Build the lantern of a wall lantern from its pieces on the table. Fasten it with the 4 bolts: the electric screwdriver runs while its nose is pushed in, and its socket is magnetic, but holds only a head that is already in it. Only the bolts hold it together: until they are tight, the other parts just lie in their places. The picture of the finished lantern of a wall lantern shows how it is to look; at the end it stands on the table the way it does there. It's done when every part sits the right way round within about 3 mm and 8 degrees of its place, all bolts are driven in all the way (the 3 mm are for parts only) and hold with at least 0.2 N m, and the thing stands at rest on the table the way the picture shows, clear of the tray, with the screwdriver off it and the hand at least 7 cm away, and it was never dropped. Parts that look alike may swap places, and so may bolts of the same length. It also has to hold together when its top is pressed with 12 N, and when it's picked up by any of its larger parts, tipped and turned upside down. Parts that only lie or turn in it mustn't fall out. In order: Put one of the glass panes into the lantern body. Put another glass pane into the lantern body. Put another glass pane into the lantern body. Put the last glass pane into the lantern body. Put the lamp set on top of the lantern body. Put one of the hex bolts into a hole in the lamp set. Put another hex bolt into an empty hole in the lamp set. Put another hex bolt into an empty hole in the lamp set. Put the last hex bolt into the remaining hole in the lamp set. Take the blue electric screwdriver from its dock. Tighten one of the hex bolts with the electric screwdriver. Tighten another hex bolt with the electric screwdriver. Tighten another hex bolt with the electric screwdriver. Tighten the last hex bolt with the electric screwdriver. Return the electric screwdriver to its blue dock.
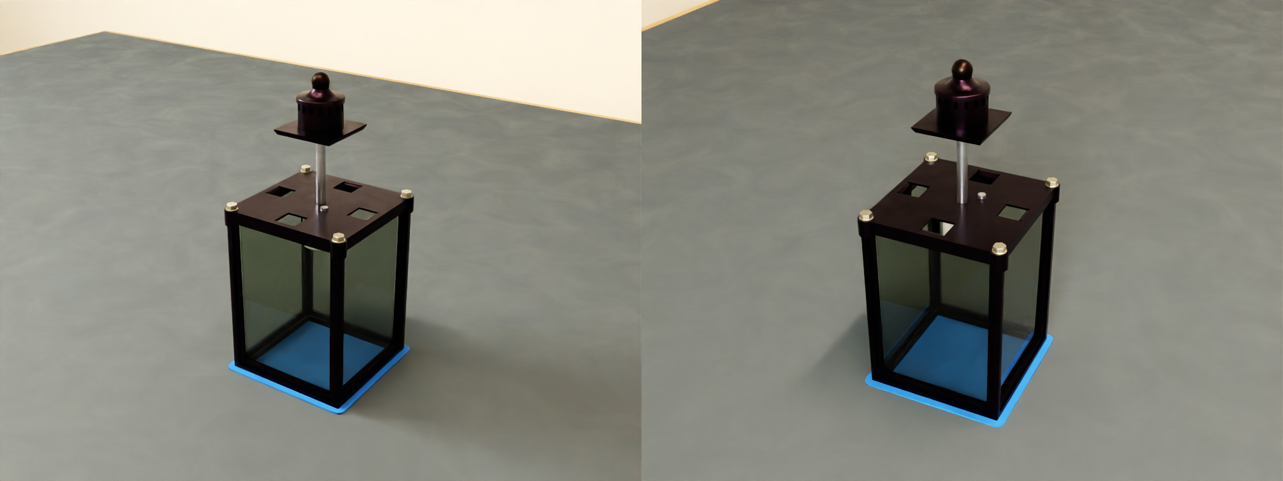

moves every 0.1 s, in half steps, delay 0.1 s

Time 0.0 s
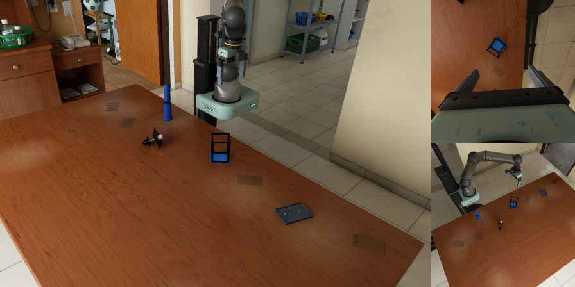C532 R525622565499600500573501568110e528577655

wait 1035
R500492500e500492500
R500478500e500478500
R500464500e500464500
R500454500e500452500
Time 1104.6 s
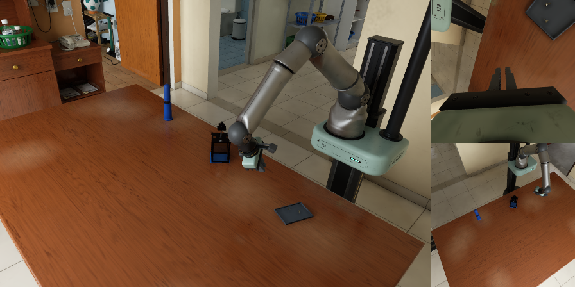C532 R555685505549580535483548414010e580572521

R527516459485480474500
R527516459483480474500
R525514458483482474500
R527516459483482474500
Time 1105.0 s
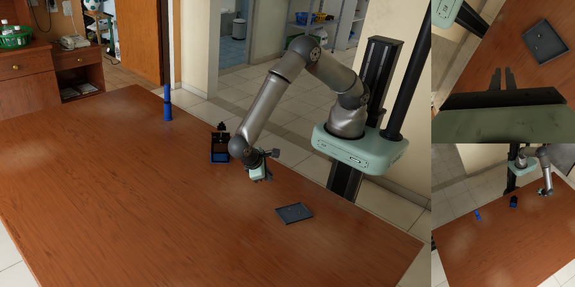C532 R561689495559573534506538408010e575580519

R529520461483482474500
R529522459481484475500
R527522459481484475500
R527520461481484475500
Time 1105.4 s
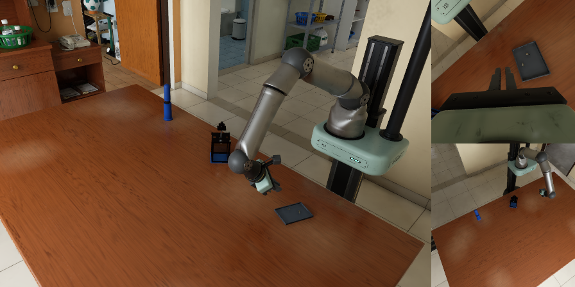C532 R568693486568566533524522405010e571589516

R526520463479484475500
R527526469480486477500
R526534475484490480500
R523538486488494487500
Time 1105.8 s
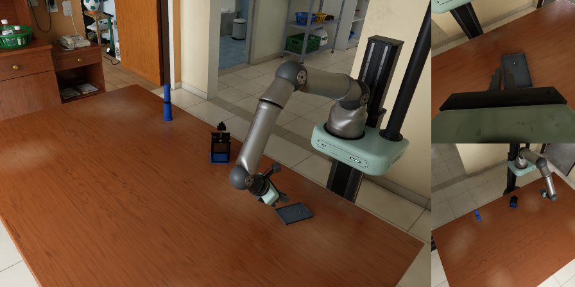C532 R574700478576557531537501407010e567600514

R518536500
R511522504
R504508503500500500500
hold
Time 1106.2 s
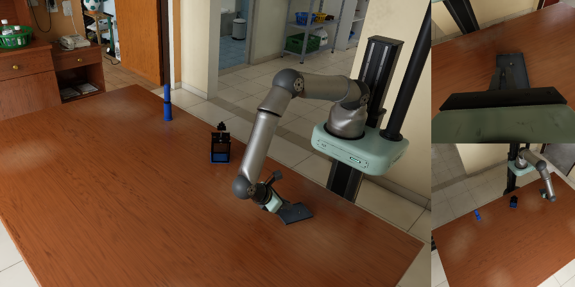C532 R576704479576557531538500407010e566603513

R500500500
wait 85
R502504500
R506508501500502500500
R506506501
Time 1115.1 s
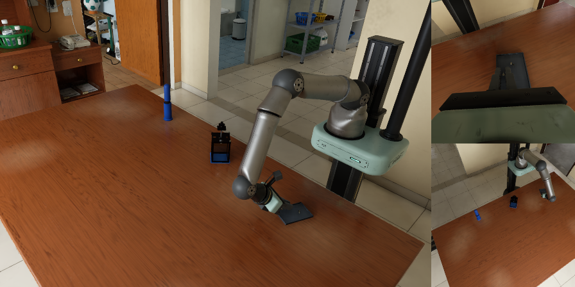C532 R577705479577557530537500407010e566603513

hold
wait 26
R500502500
R500506500
R500510500e497512504
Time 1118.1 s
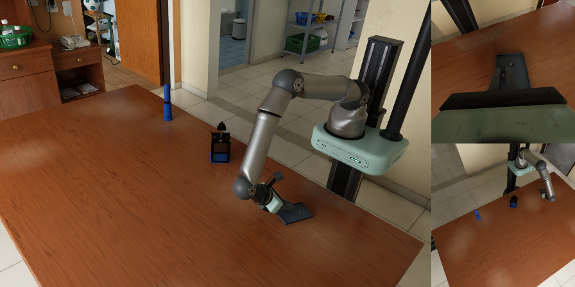C532 R577706479576557530537500407010e566604513

R500512500
R500510500
R500506498
R500500500
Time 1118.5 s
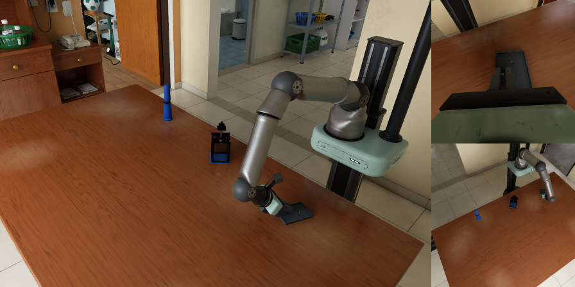C532 R577707479577557530537500407010e566606513

hold
hold
hold
hold
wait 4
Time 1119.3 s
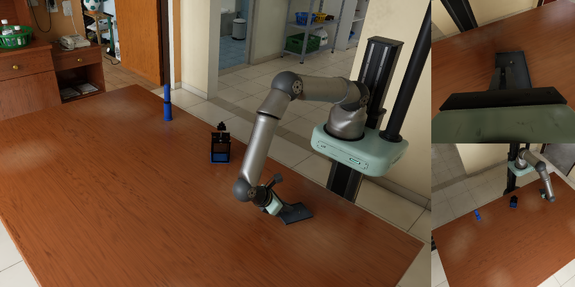C532 R577707479576557530537500407010e566605513

hold
hold
hold
hold
hold
hold
hold
hold
hold
hold
R500500500500500500490
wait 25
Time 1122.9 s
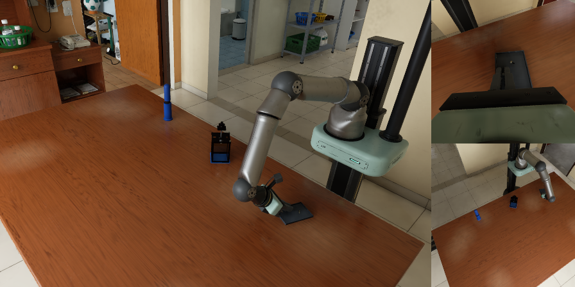C532 R577707479576557530537500407006e566605513

hold
hold
hold
hold
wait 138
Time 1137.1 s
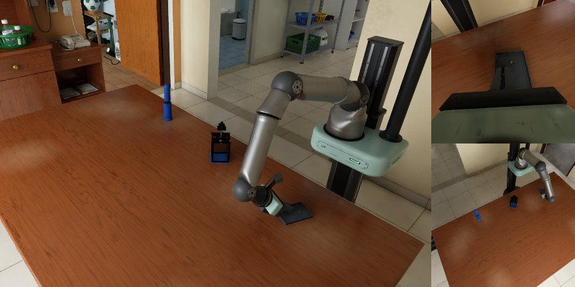C532 R577707479576557530537500407006e566605513

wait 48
R500490500
R500472500
R492460507505504503500
R482460519512508511500
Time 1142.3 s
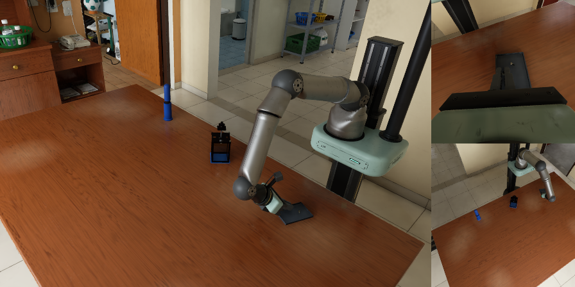C532 R577702480576557530536502407006e567601514

R473464529517512516500
R468468534521516519500
R464472535522518521500
R464474535524518521500
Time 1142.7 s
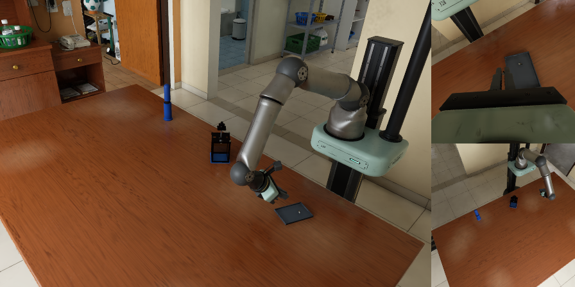C532 R570695487571563530523520405006e570591517

R466476536524518521500
R464476535522518521500
R464478535520518521500
R464480535520520521500
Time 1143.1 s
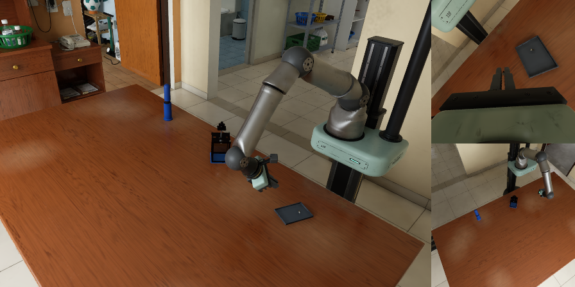C532 R562689495565569532504539408006e573584519

R464482537520520523500
R463480539520520523500
R463480539520522523500
R463484539518522522500
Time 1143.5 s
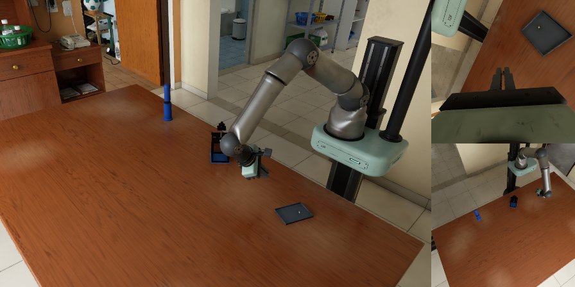C532 R553685504558575532481551416006e576578521

R463484539516522522500
R461484539516522522500
R462486537516524522500
R464488535516524522500e506486511
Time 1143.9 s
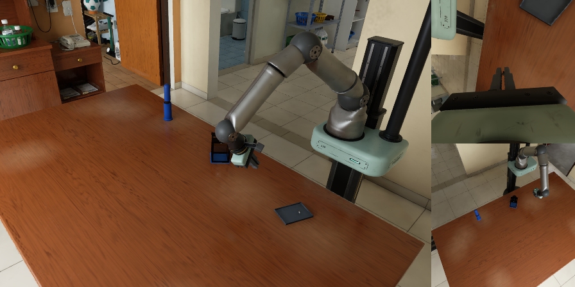C532 R546682512552579532461555426006e578575522

R464488537516524522500
R461488539515524524500
R461488539514524523500
R463488541512524521500
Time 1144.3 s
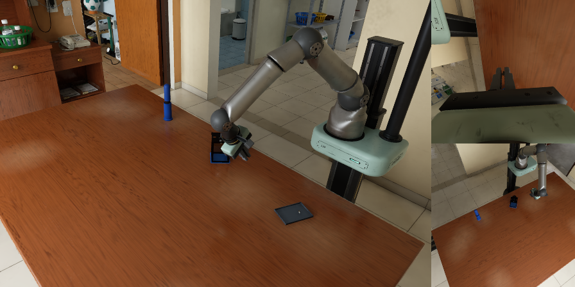C532 R537679520544584533439554442006e579572524

R461488541512526521500
R461490539512526523500
R462492537512526523500
R464490537510526522500
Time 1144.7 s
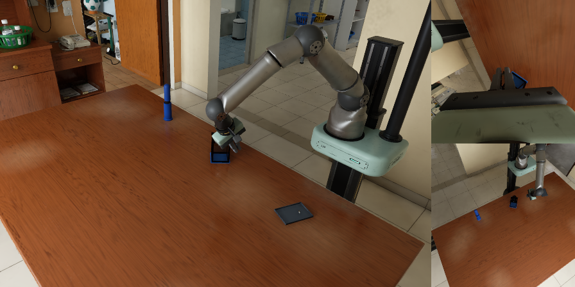C532 R528676530535588532419546464006e580571526

R462490537510526522500
R464490537510526522500
R462494535508526522500
R462492535507526524500
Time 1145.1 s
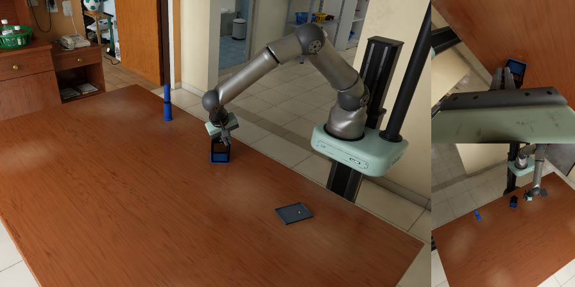C532 R520674538528591532408534482006e580570527

R462492537505528524500
R464492535506528522500
R464496535506528522500
R466502534504528521500
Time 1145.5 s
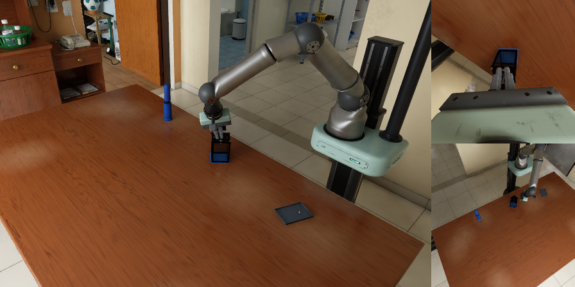C532 R512672546518593531402518504006e579570528

R474514527503520517500
R487532516502510511500
R497540504
R500532500
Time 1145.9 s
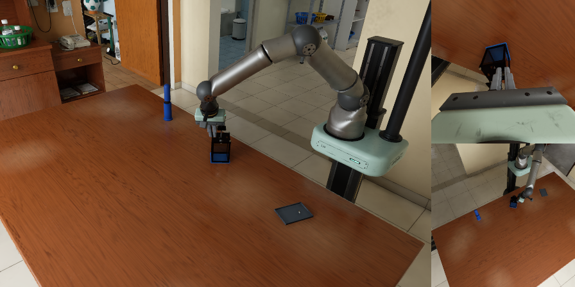C532 R508677551512594531402507517006e577573527

R500518500500500500500
hold
hold
hold
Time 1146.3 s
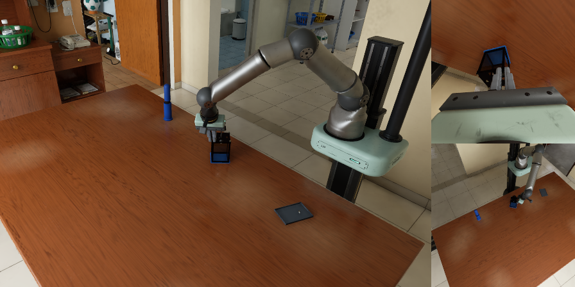C532 R508680551512594531402507517006e576574527

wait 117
R500504500
R500508500e499506506
R500512500
R500512500
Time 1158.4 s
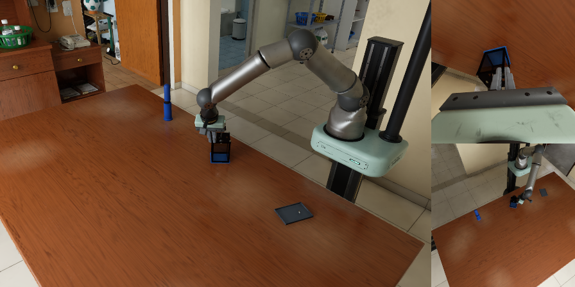C532 R508682551512594531402507517006e576576528

R500510500e502512502
R500504500
R500500500e498496500
hold
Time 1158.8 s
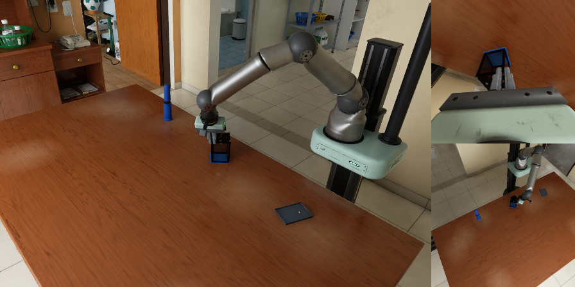C532 R508683551512594531402507517006e576576528

hold
hold
hold
hold
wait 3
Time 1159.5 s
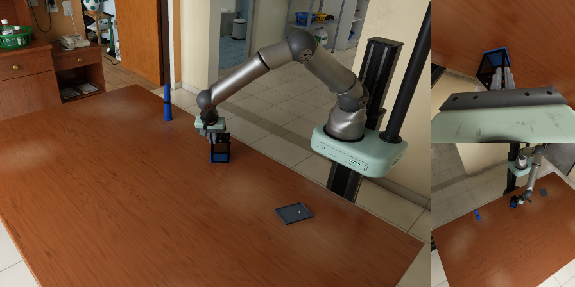C532 R508683551512594531402507517006e575576527

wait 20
R500500500500500500515
R500500500500500500508
hold
hold
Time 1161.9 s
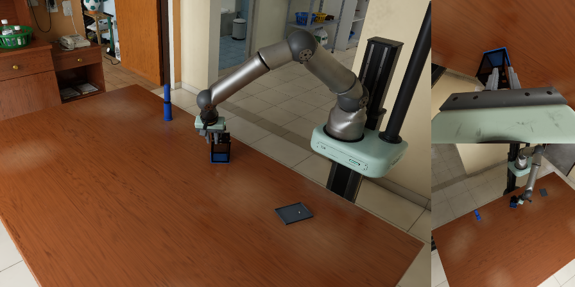C532 R508683551512594531402507517014e575576527

hold
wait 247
R498492498
R497478493
R500468482498500500505
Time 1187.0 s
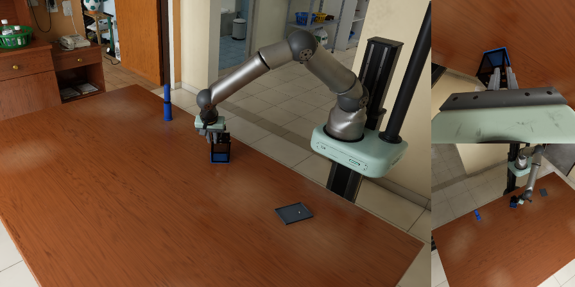C532 R508681550512594531402507517014e576575528

R508464463492500500500
R521476441485500503497
R536496424477498503500
R547510414473498502500
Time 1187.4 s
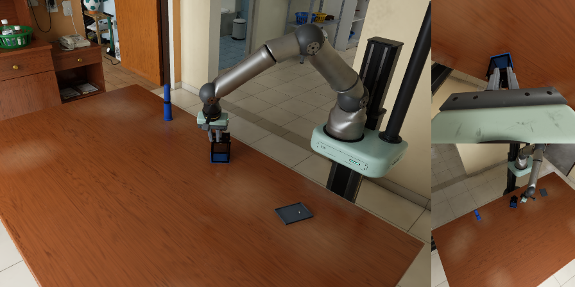C532 R513676535510598518401508515016e582569528

R551510413471500504500
R555510413471500504500
R560514417471498504500
R564516417471498504500
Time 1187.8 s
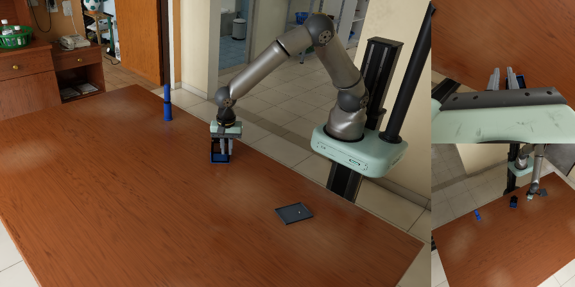C532 R524679519507600499401508513016e589562530

R568514420471498504500
R571514427473500504500
R574516432471500504500
R575518436471498504500
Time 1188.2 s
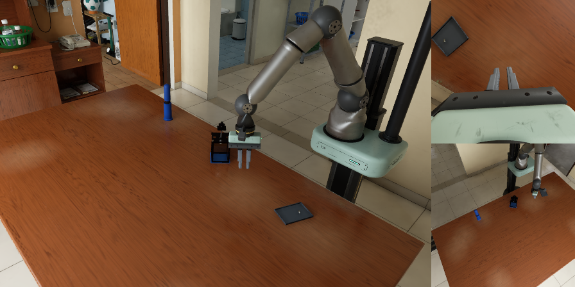C532 R542683500504597474401507510016e594557534

R576522438471498504500e493490545
R575522446471500504500
R568520459474500505500
R562520466476498505500
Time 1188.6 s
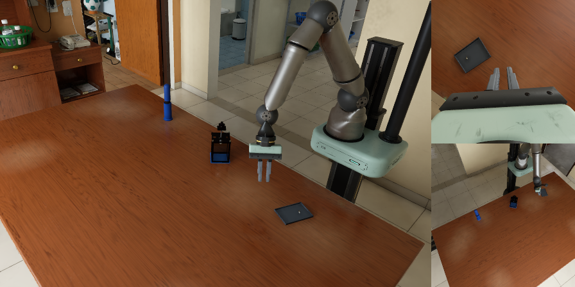C532 R558688489500590456400504508016e591556545

R552520474481498504500
R544518485485500501500
R540514486485500501500
R533510487485500501500
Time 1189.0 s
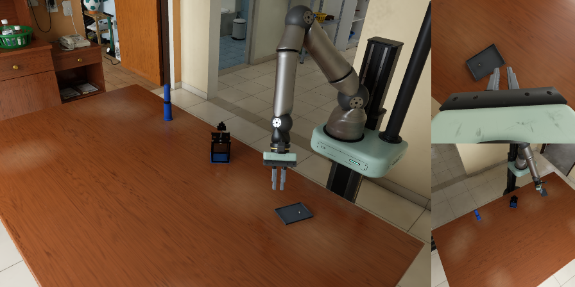C532 R567692486499585448400503508016e574569569

R533508487483500503500
R551518480478498506500e437640595
R563524481474500507500e443654576
R560528478471500504500
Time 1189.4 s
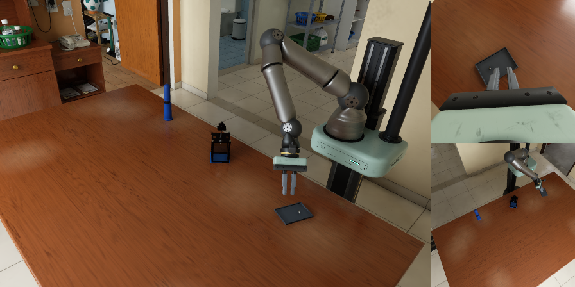C532 R578696483496576435400501507016e561598590

R545534479469500504500
R526536483469500504500
R512534484473500502500
R502522490481500502500
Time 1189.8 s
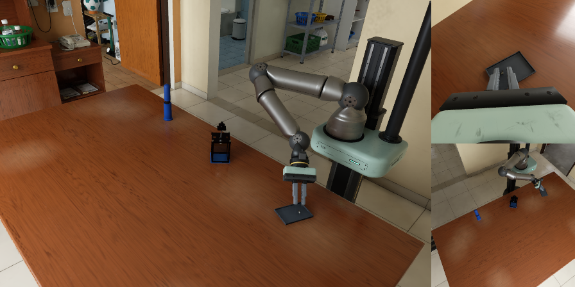C532 R584703479494560420400500507016e559636603

hold
R502502500
hold
hold
hold
